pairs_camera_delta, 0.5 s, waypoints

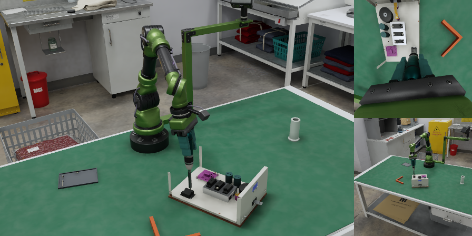R 40 101 1312, 19 90 39, -46 43 -78, 32. Camera 905, -4 -89 -46

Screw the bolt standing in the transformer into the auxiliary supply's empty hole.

position x=+6 y=+16 z=+6 rotation rx=+0.1 ry=+0.0 rz=+0.0 grip=-32
